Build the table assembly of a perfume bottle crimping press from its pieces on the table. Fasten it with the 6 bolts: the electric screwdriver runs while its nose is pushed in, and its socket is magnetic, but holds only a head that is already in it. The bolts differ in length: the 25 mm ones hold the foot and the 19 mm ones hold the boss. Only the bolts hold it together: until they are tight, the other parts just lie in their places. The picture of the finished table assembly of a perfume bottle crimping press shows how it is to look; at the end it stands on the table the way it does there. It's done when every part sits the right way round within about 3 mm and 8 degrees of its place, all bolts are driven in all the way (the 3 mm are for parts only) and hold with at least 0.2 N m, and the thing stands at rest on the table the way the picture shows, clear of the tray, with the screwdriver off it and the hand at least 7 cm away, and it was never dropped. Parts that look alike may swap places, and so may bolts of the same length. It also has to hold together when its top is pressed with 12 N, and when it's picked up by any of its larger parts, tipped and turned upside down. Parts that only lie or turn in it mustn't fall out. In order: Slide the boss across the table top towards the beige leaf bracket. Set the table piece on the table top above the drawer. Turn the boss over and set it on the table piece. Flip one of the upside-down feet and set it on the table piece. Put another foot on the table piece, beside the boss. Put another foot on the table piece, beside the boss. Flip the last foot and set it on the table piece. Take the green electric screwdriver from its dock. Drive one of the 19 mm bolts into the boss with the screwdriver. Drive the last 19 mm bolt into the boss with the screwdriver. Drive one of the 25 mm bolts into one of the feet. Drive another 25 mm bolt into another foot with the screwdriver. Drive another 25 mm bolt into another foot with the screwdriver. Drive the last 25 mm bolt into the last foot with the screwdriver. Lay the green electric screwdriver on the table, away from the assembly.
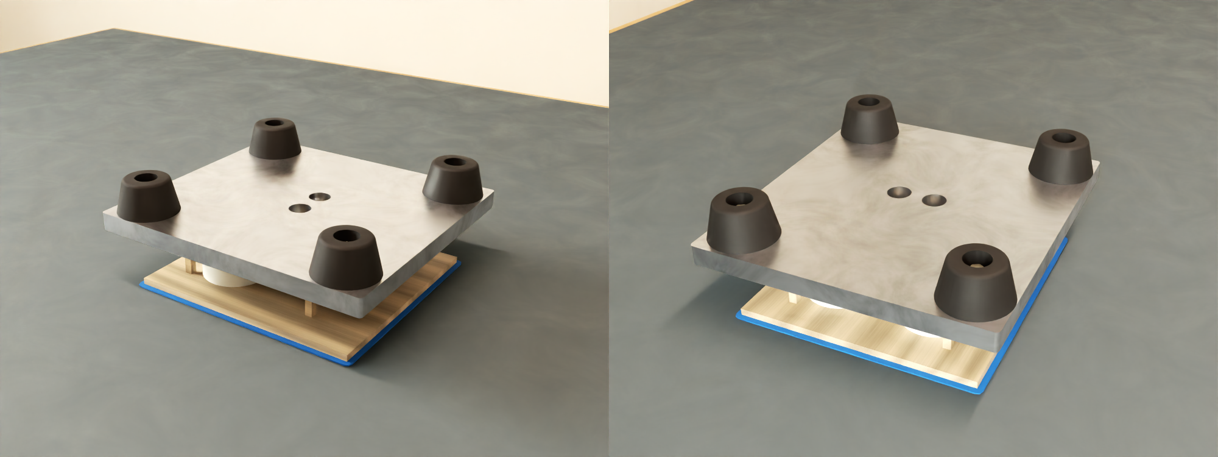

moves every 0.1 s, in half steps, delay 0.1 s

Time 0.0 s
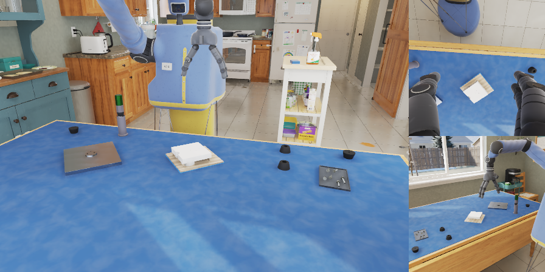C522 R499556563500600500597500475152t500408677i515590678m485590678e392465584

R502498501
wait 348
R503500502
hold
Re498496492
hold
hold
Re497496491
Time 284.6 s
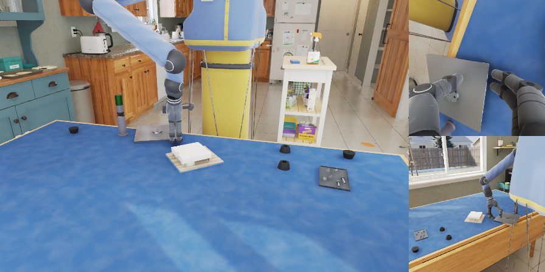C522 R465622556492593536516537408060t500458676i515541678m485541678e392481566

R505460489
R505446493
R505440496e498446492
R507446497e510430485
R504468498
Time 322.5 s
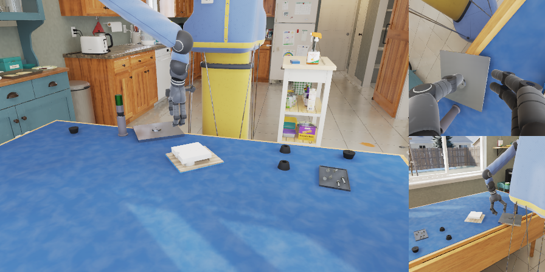C522 R465604566485594531538534414060t500458676i515540678m485540678e391463564

R522472462498466489500t500497500i500503500m500503500e518470488
R527490443497456486500t500491500i500509500m500509500
R531498434496450485500t500497500i500503500m500503500
R530504436495448482500t500488500i500512500m500512500
R527500436495448482500t500497500i500503500m500503500e520484489
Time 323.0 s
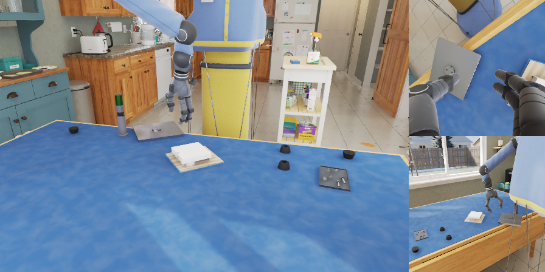C522 R471600553486596524570526433079t500448676i515550678m485550678e397458560

R528500439494448484500t500491500i500510500m500509500
R530500438493448485500t500497500i500503500m500503500
R529500437493448485500t500489500i500511500m500511500e522486489
R529504437492448487500t500483500i500517500m500517500
R529500437491448489500t500478501i500524500m500524500
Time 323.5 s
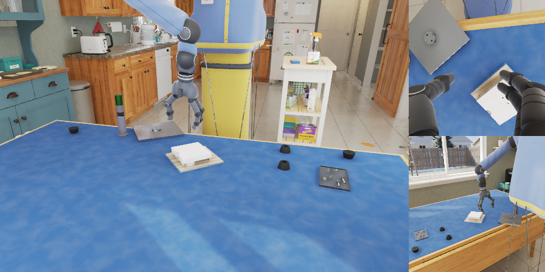C522 R478601535491599514596512474102t500437677i515561678m485561678e405453556

R527500436491448489500t500478501i500524500m500524500
R527500433490448490500t500484500i500517499m500517499e528486488
R525502435491446492500
R526502438491448492500t500495499
R527506443490452490500t500498499
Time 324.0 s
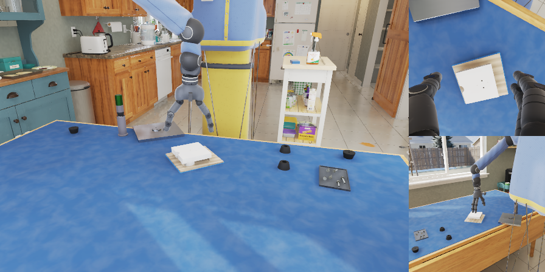C522 R485602517496600504597503523152t500410677i515589678m485589678e413450553

R518512456490466493500
R511524476495480497500
R507518493
R504506501
Re503500499
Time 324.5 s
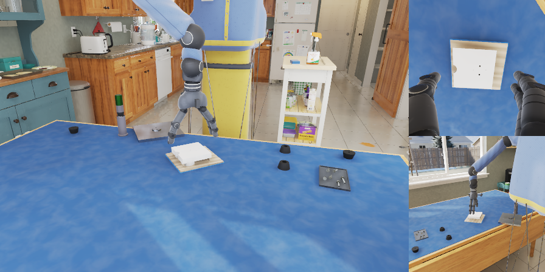C522 R488606508500600500590500544152t500409676i515590678m485589678e415452552

hold
R502496501
hold
hold
hold
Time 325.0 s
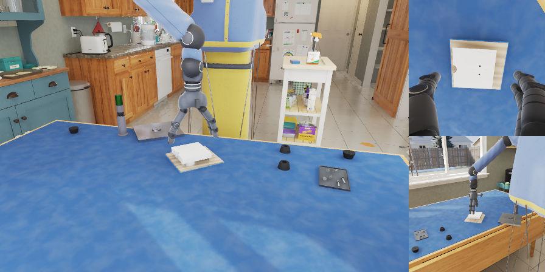C522 R488607508500600499590500544152t500409676i515590678m485589678e416452552

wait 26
R502502501t500502500i500499500m500499500
R499518502t500505502i500496501m500496501
R496538502t500512504i500491503m500491503
R497552501t500522506i500483505m500483505
R499556502t500525505i500481505m500481505e489576505
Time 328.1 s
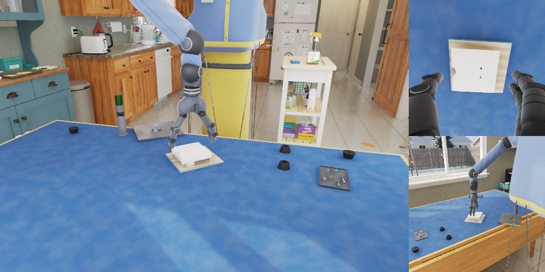C522 R487614508500600500590500544139t500420680i515581680m485581681e416458551

R500546500t500526503i500479504m500479504e478586511
R499536502t500522501i500482502m500482502e478574514
R503516499t500519499i500485500m500485500
R505508503t500516498i500489499m500488499
Rt500517498i500486499m500485499
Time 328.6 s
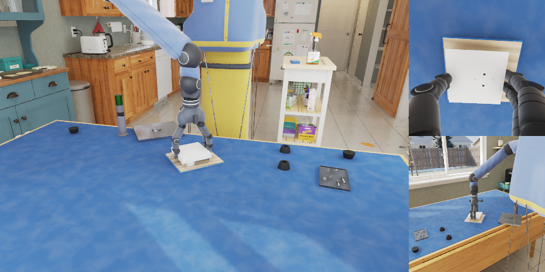C522 R487621508500600499590500544105t500438682i515565683m485565683e413471553

R504504501500498500500t500519498i500486499m500485499
Rt500525497i500479497m500478497
Rt500529495i500478497m500477497
Rt500530495i500476497m500475497
Rt500531495i500475498m500474498
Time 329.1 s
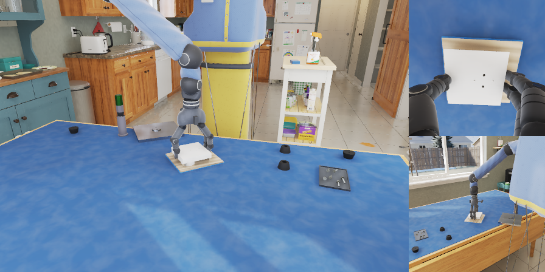C522 R487622508499600499590501544104t500438678i515564679m485564679e413471553

hold
Rt500531497i500476499
hold
Rm500475499
R503494499
R502482501
R502466501499500502500
R502454501
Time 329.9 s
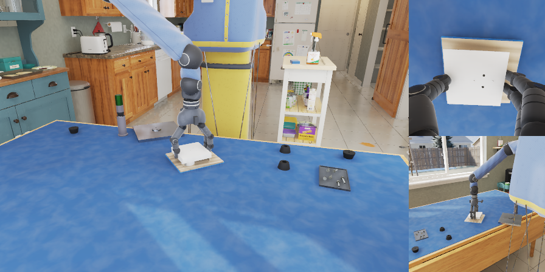C522 R487621508500600499590501544104t500438677i515563679m485564679e412470553

R502446501
R502442501
R503446502
R502466501
hold
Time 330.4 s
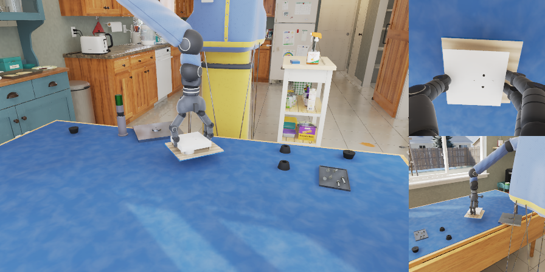C522 R487608508499600498590502544104t500438677i515563679m485564679e409462554

hold
hold
R503494502
hold
hold
hold
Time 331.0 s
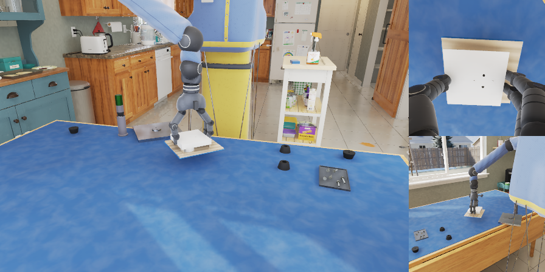C522 R487608508499600499590501544104t500438677i515563679m485564679e409462554

B499495500
B497486500
B495476500
B492467500
B490459500
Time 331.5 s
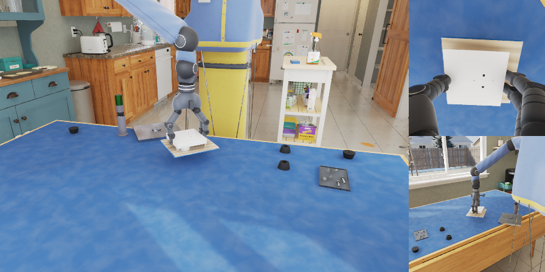C522 R478608513499600499590502544104t500438677i515563679m485564679e401462559

B489453500
B488449500
B488447500
B488448500
B489450500
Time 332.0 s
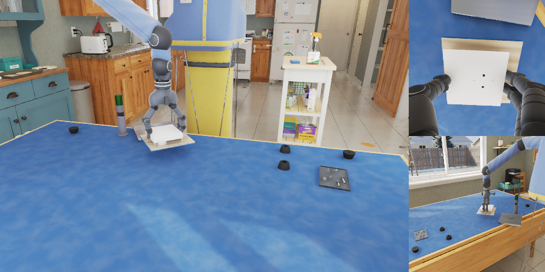C522 R453608526499600499590501544104t500438677i515563679m485564679e376462572

B490455500
B491462500
B493471500
B496481500
B498491500
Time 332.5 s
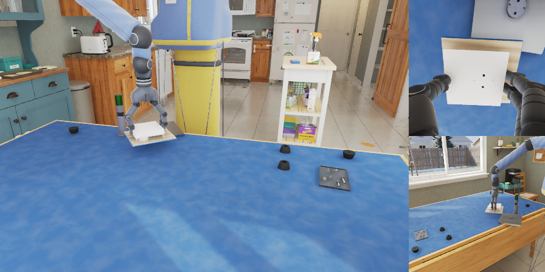C522 R437608535499600499590501544104t500438677i515563679m485564679e361462580

hold
hold
hold
hold
hold
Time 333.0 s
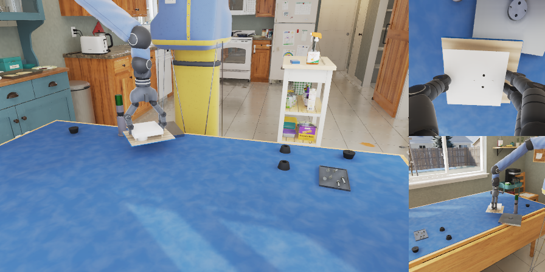C522 R437608535499600499590501544104t500438677i515563679m485564679e360462581

hold
hold
hold
hold
hold
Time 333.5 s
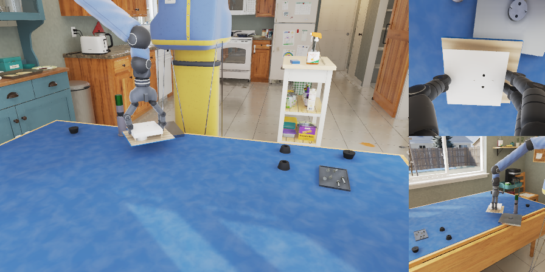C522 R437608535499600499590501544104t500438677i515563679m485564679e360462580

hold
hold
hold
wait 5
R502478501
R502454501
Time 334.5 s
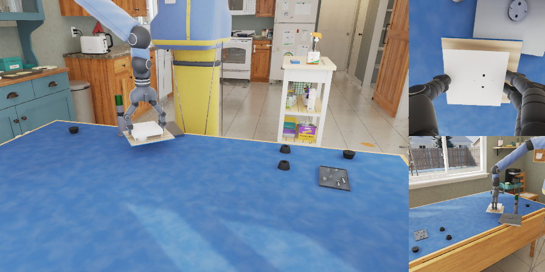C522 R437607535499600499590501544104t500438677i515563679m485564679e359461581

R499448497500492500500
R496460492500480500500
R495476487500472500500i500477499
R494488484502468501500
R493492483502466501500e515484493
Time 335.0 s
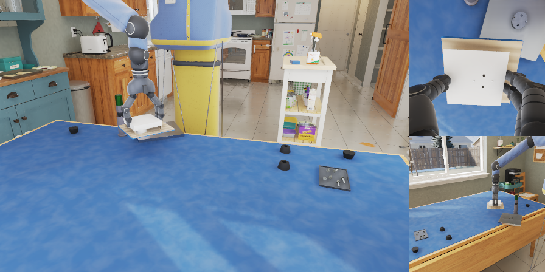C522 R435599532499600499580501560104t500438677i515563679m485564679e359454581

R494492481500464500500
R494492481498464499500
R493496483499466502500
R490490479499466502500
R492490480500464500500e515484496
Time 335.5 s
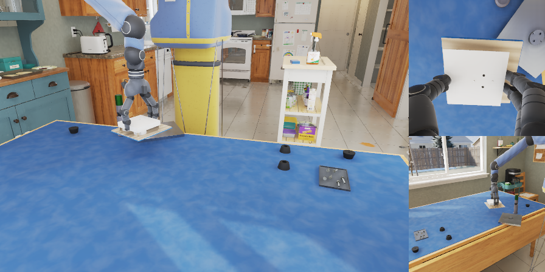C522 R433599526499600499556501583104t500438677i515563679m485564679e362450580

R491492482500464500500
R492490480500466500500
R491488482500466500500
R493492483500466500500
R494492484500466500500e500512500
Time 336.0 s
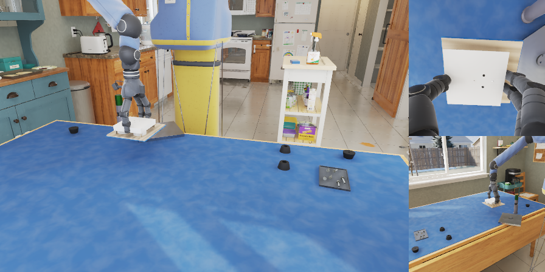C522 R430598521500600499525501597104t500438677i515563679m485564679e364445579

R494494484499466502500
R493496485499472502500
R497490486498478499500
R498494496500486500500
R500494500
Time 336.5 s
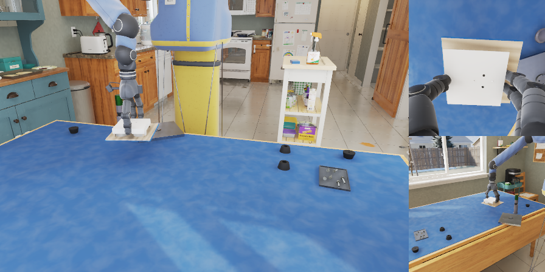C522 R428598517501600499501501600104t500438677i515563679m485564679e365445579

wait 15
Rt500532497
hold
hold
hold
hold
hold
hold
hold
hold
hold
hold
hold
hold
hold
hold
Rm500476499
hold
hold
hold
R499496502
R479504502
R454514503e457542514
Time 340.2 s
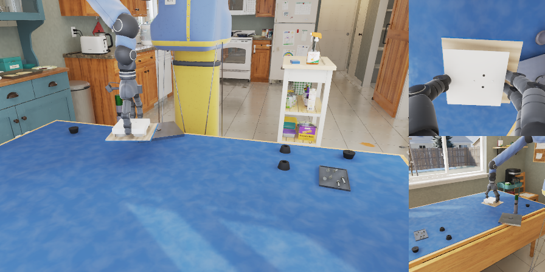C522 R428598517500600499501501600104t500438677i515564679m485564679e364446579

R433522505
R421526506
R420526503
R427524501e452536523
R437532500e454554524
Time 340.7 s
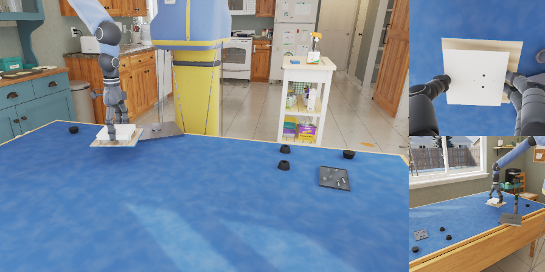C522 R408605517501600499501501600104t500438677i515564679m485564679e349455585

R447542503
R470546501
R492550502
R505542503
R506524502
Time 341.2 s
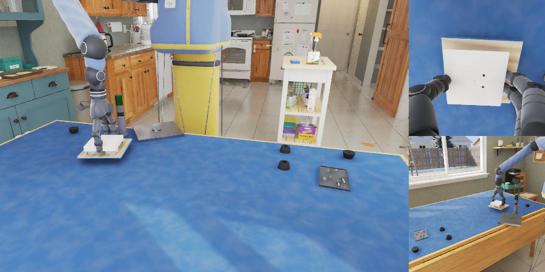C522 R399619517501600499501501600104t500438677i515564679m485564679e346466587

R503510502
R501510503t500525499i500482500m500480500
R501506503t500510500i500493500m500493500
Rt500499500i500501500m500501500
Rt500498500i500502500m500502500
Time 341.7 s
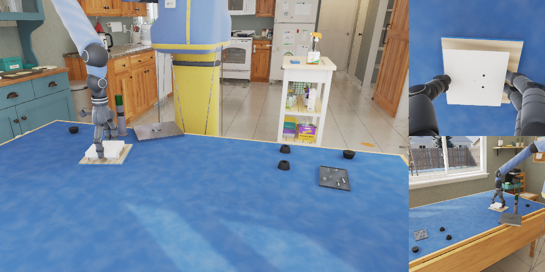C522 R399623517500600499501501600105t500437677i515564679m485565679e347468587

Rt500497500i500503500m500503500
Rt500497500i500504500m500504500
Rt500486500i500512500m500512500
Rt500480499i500516500m500516500
Rt500482499i500516499m500516499
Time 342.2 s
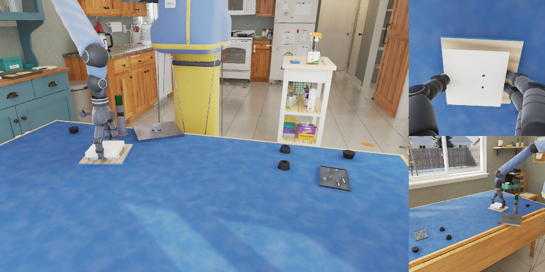C522 R399623517500600499501501600124t500427678i515573679m485573679e347469587

Ri500509499m500509499
Rt500496500
Rt500499500
Ri500501500
hold
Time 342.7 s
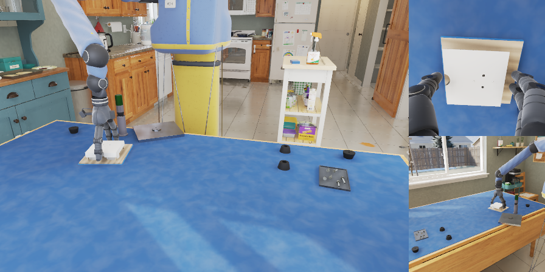C522 R399623517500600499501501600150t500413677i515585678m485585678e347469587

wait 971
R502496501
R502486501
R502470501e500480500
R502456501e503464499
R503444502e504454498
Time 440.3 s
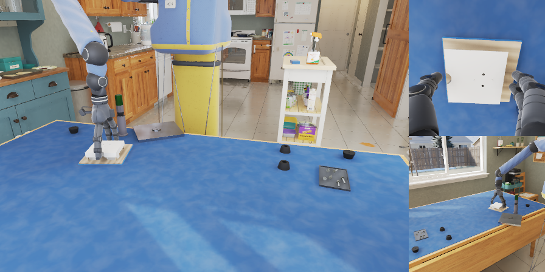C522 R399619517500600498501502600150t500413676i515586678m485585678e346464587

R503438499e504448498
R503444499e507454497
R502466504e505474496
R502478501
R501486498
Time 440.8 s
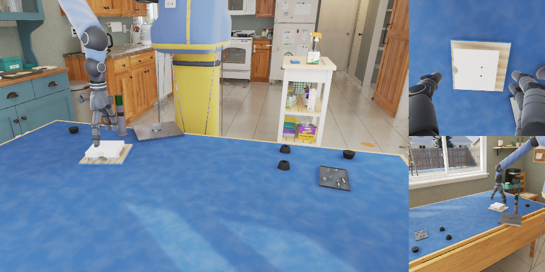C522 R399607517500600499501501600150t500413676i515586678m485585678e346452587

hold
hold
hold
hold
hold
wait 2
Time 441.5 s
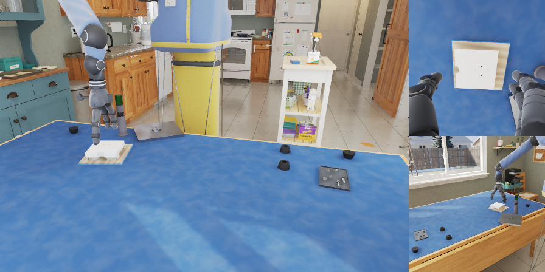C522 R399606517500600499501501600150t500413676i515586678m485585678e346452587

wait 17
R508496503t500503500i500497500m500497500
R531490512t500508503i500495502m500495502e493526503
R557484520t500516504i500488503m500488503
R578482527500500500500t500527504i500480504m500480504
R594476526t500525503i500480503m500480503
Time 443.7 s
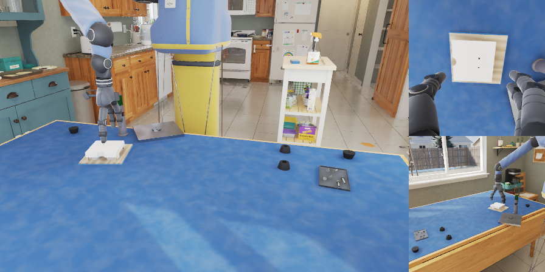C522 R409604520501600498501502600124t500428680i515574681m485574681e347454587

R596480530t500523501i500482502m500482502
R593480530t500514499i500488500m500488500
R585480539496498499500t500512497i500489499m500489499
R575484549491498499500t500510497i500490498m500490498
R559488562485496497500t500513495i500486496m500486496
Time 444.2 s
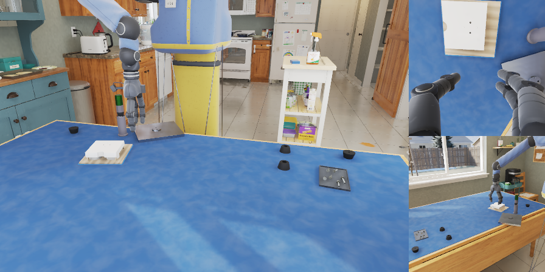C522 R432599530501600495501505600075t500455679i515552682m485552681e355453583

R545494575479494495500t500517494i500482495m500482495
R530502586473492493500t500482499i500510498m500510498e456508521
R519508596467490492500t500489500i500503499m500503499
R512512603463488494500t500481501i500513500m500513500
R510514609461488493500t500498500i500500499m500500499e445546530
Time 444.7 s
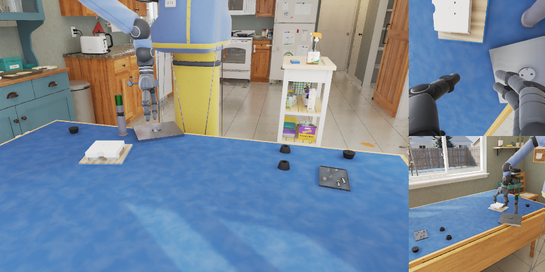C522 R440600553507595469494532595076t500451677i515549678m485548678e345457588

R508510608461490493500t500498500i500502500m500502500
R507508599464490492500
R505504574473492493500t500509499i500494500m500494500
R502504550483496496500t500519498i500485499m500485499e455546534
R504504537487496498500t500529494i500477497m500477497
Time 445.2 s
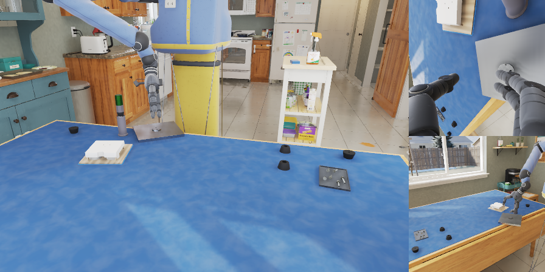C522 R441601574515582445490557582066t500456676i515545678m485545678e333471595

R508504535487496498500t500496500i500501500m500501500e449550545
R507504536488496496500t500486502m500509501e436564561
R502500536488496496500t500490504i500505502m500505502e436562565
R504502532488496496500t500497501i500502500m500502500e452554552
R507498522489496498500t500501500i500499500m500499500e471538536
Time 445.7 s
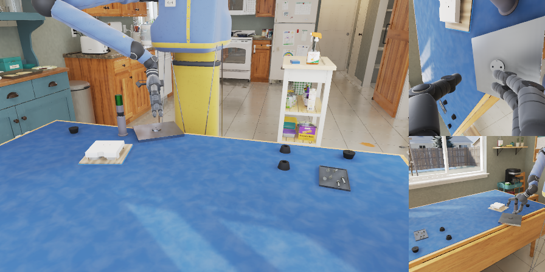C522 R442603583518575437488565575062t500457677i515542678m485542678e322486607

R506498516491496499500e484532523
R509500516492496497500e496536517
R506500516491498496500
R501500516489498498500e509552508
R501500516489498498500
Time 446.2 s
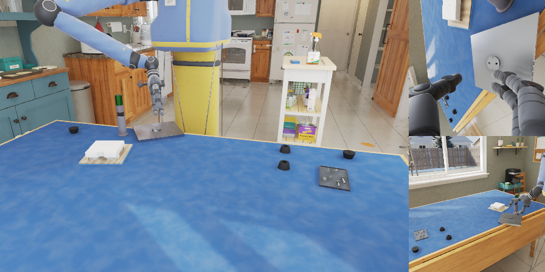C522 R442603589521571433488570571064t500456677i515542678m485542678e322496611

R501500516489498498500
R501502516489498498500
R503502517488498499500
R502502518488498499500t500504500i500496500m500496500
R503504527484498499500t500507499i500495500m500495500
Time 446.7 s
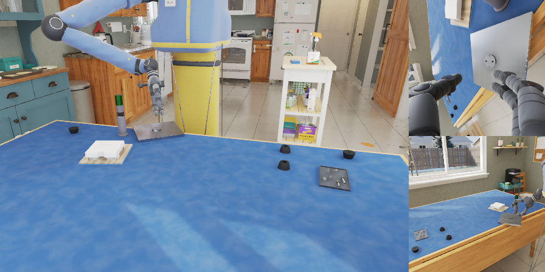C522 R442604594524567429487574566063t500457677i515542678m485542678e323514617

R504504537481498496500t500518496i500486498m500486498e503602566
R501504544480498498500t500528492i500479495m500478495e496596580
R504504544480496498500t500496501i500502500m500502500e480590603
R505508549478496497500t500491503i500505502m500505502e470586620
R505508557475496495500e471576626
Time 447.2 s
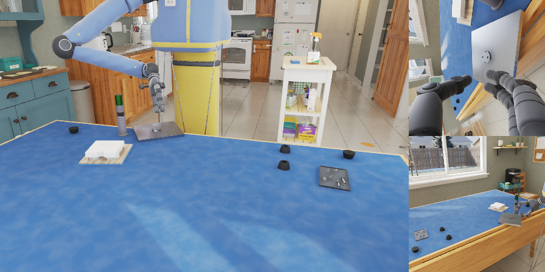C522 R442605605527555421487584553042t500468675i515532677m485532677e320539641

R506506562472494495500i500502501e476562619
R506510562473494496500t500500501m500499500e479550612
R507524556476494496500t500506499i500496499m500495499e480540610
R507540543479494495500t500513497i500490498m500490498e479530607
R503556527t500518495i500486497m500486497e483524595
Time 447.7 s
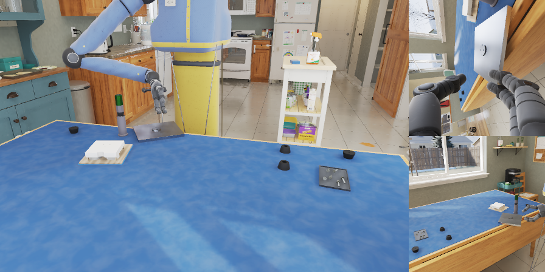C522 R443610619533537413488593535039t500470675i515531677m485530677e316553671

R504564512494496498500t500496501i500501501m500502501e488518581
R502560504e492512565
R502546501498498499500e495508545
R503524499
hold
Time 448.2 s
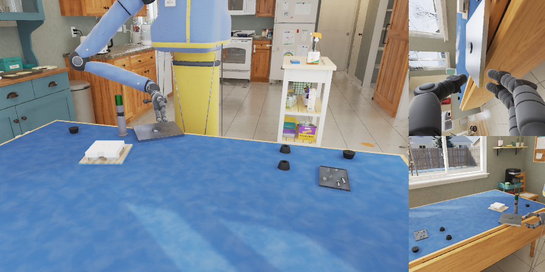C522 R443624621534534412489594532043t500466676i515532678m485532678e315558686

R503500499
hold
hold
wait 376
R500498500
R496498499 B499502500
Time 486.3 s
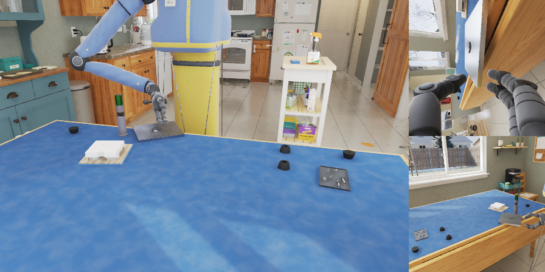C522 R443624620534534412488594532044t500466676i515532678m485532678e315558685

R491498499 B498504500
R488498499 B497507500
R484498499 B496509500
R480498498 B495511500
R477498499 B495512500
